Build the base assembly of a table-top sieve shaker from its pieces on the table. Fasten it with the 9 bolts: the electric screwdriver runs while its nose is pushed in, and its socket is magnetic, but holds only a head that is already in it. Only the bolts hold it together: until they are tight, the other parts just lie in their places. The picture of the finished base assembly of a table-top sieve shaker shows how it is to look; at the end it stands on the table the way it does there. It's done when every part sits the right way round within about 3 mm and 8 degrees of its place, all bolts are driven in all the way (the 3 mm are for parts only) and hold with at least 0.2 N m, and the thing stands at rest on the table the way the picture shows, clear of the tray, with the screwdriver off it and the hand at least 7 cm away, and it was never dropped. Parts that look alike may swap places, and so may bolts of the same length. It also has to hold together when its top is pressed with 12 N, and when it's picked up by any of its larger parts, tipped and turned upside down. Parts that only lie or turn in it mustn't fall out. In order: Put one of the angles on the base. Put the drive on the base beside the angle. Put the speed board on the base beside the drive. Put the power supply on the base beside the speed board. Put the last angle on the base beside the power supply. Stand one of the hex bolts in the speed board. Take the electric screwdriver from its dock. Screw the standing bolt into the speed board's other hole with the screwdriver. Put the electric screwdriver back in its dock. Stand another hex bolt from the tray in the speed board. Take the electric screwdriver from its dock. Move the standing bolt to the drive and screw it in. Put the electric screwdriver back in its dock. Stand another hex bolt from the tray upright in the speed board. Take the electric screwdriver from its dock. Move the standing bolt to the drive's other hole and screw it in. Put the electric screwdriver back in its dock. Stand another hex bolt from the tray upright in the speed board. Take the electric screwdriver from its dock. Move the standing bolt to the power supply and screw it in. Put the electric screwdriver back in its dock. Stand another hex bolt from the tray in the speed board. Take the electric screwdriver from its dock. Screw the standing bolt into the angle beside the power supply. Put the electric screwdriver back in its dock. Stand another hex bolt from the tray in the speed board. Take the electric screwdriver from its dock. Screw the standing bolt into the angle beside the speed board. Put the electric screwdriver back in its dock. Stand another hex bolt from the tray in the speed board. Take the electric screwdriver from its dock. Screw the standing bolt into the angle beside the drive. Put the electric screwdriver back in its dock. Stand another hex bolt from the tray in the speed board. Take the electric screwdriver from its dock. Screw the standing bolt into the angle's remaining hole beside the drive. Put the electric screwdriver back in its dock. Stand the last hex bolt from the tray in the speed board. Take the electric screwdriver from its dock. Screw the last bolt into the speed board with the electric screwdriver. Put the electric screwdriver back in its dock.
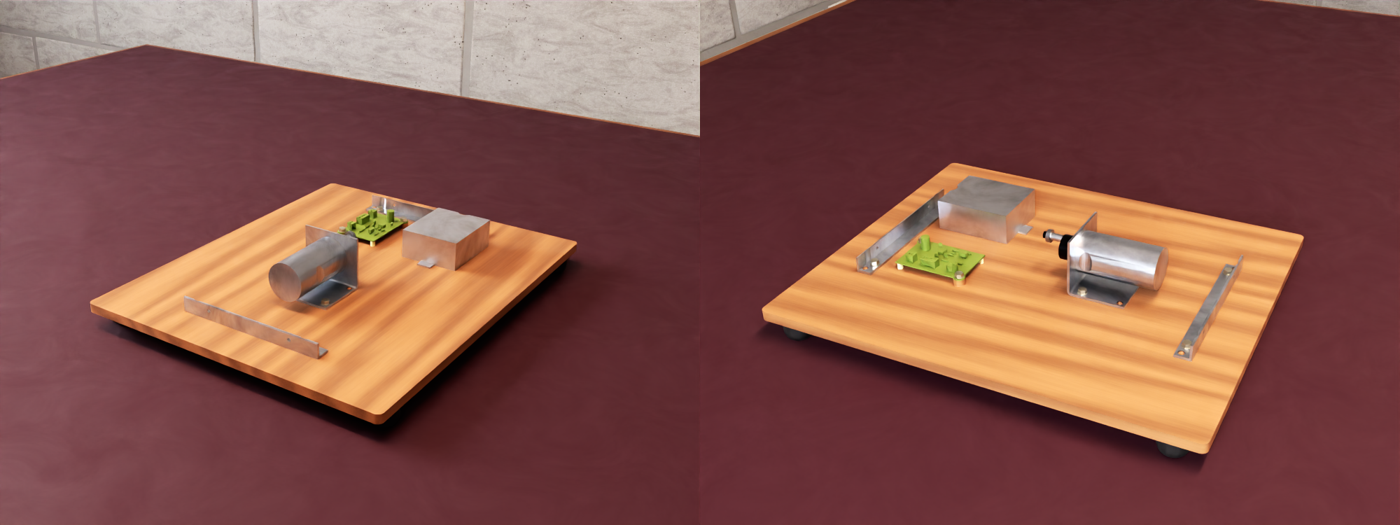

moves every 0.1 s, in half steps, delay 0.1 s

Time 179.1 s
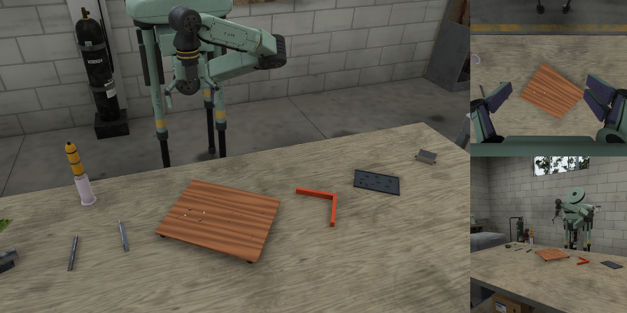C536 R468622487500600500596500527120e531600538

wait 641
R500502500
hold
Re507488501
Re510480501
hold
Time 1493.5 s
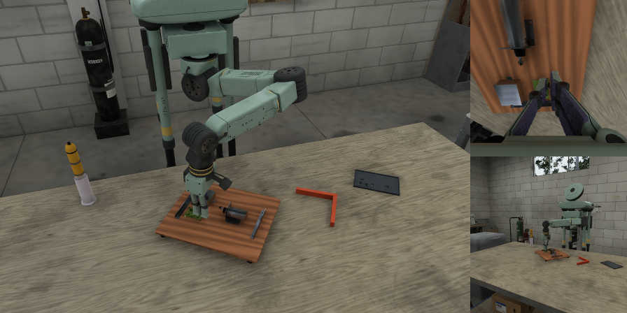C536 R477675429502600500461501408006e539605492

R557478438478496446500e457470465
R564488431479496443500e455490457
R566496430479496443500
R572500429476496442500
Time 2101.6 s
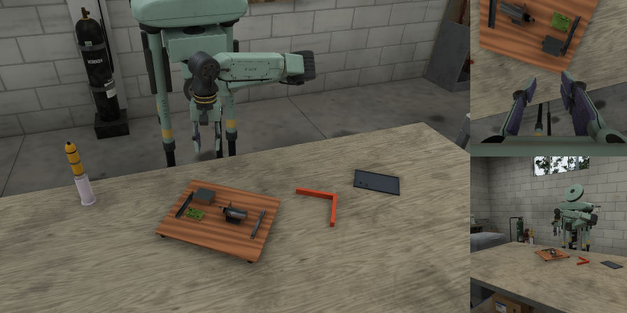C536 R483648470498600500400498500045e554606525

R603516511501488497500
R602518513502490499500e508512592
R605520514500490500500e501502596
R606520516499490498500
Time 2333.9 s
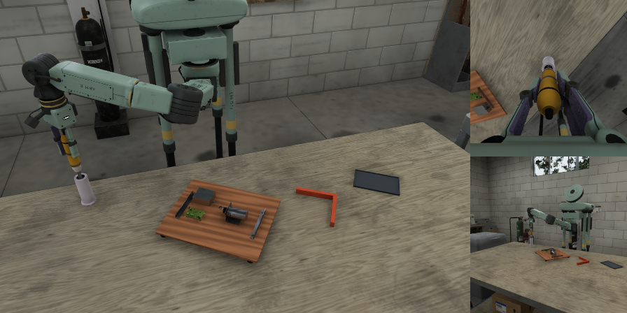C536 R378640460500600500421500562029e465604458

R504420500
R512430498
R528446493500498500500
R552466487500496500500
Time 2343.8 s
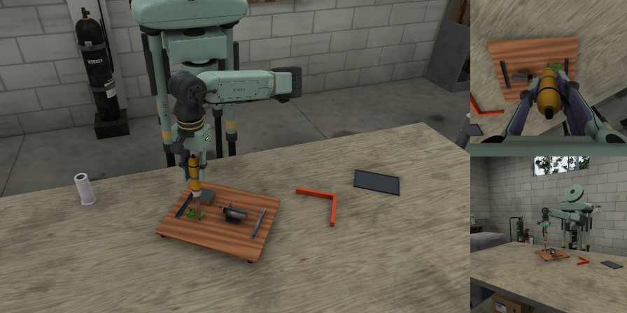C536 R472646433499600500408499539029e538607491

hold
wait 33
R499496503497500499500
hold
hold
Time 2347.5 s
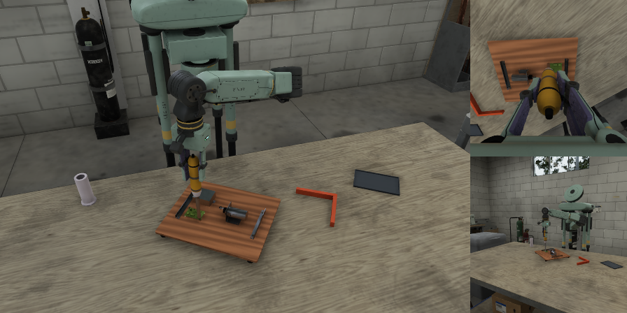C536 R472645433499600499408500539029e538607492

hold
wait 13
R502498499
R503498498501500502500
hold
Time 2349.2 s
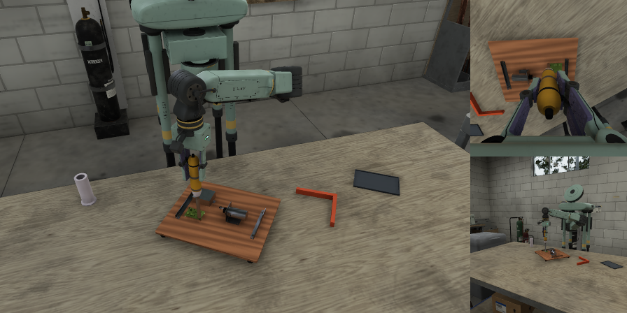C536 R473645433499600499408499539029e538607492

hold
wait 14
R501500502
R501502502
R500502500
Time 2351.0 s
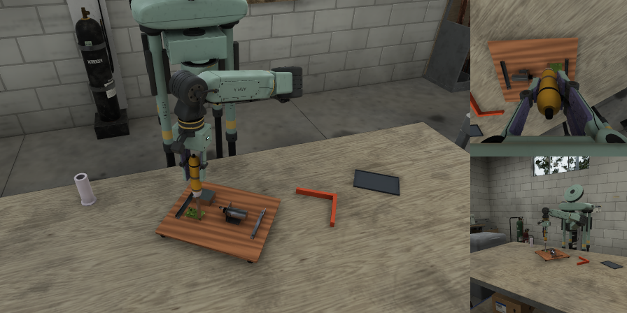C536 R473646433499600500408499539029e538608492

R500502500
R500502500
hold
hold
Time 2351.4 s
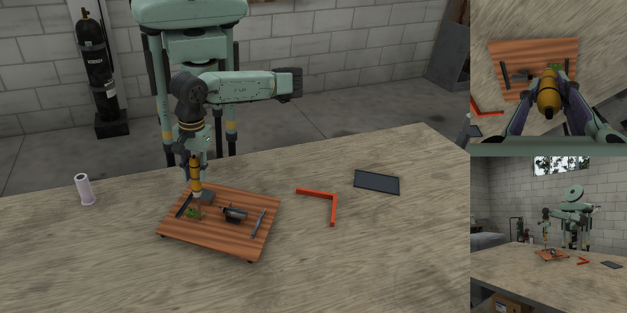C536 R473646433498600499408499539029e539608492

hold
R503498501
hold
hold
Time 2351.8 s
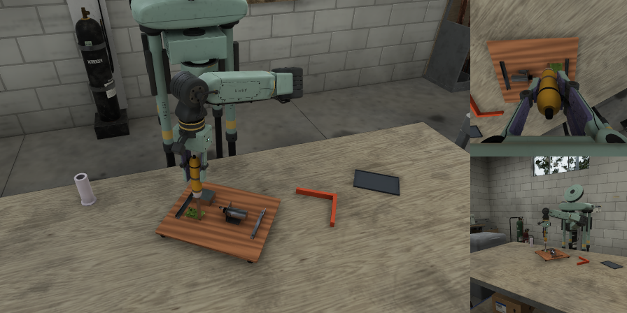C536 R473646433498600500408498539029e539608492

R500500500
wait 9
R500500500
R499504498
R499506498
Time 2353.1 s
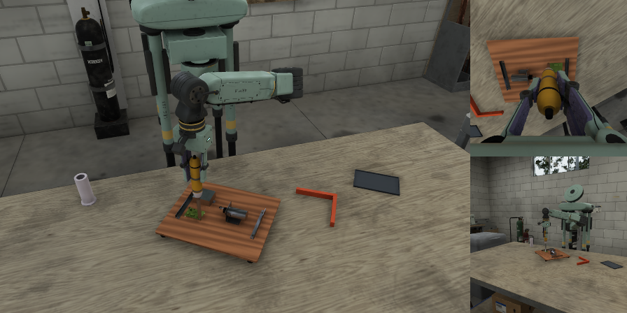C536 R473646433498600500408498539029e539608492

R499510498
R502510499
R502510499
R502510499
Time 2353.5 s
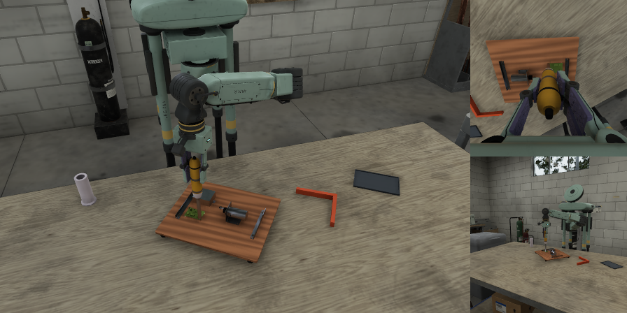C536 R473647433498600500408498539029e539608492

R502510499
R502510499
R502510499
R502512499
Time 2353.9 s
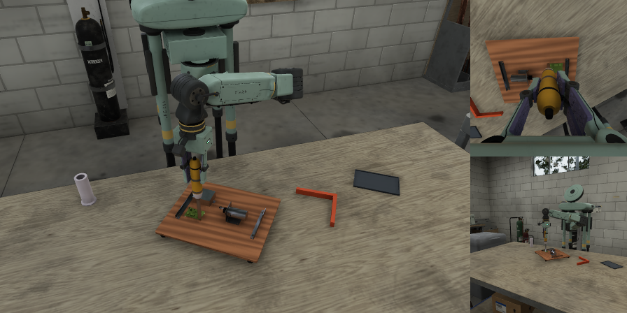C536 R473648433498600500408498539029e539609492

hold
hold
hold
hold
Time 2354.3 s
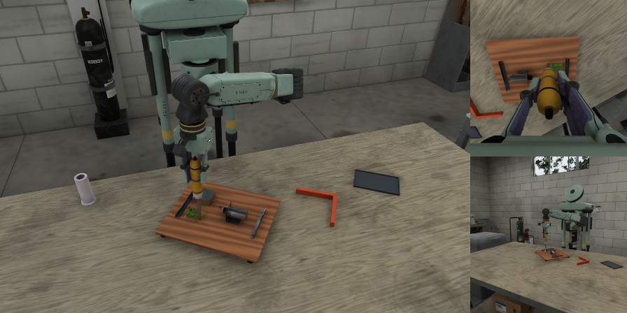C536 R473648433498600500408498539029e539609492

hold
hold
R501510497
hold
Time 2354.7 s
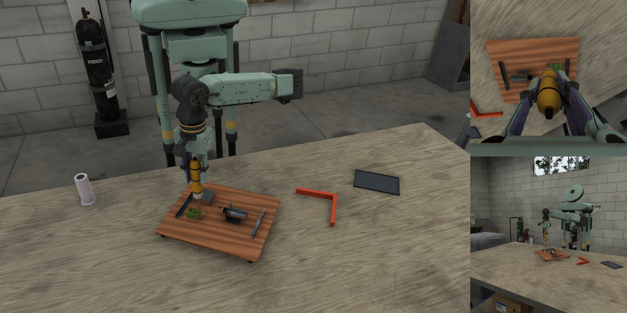C536 R473648433498600500408498539029e539609492

R501512497
hold
hold
R500512500
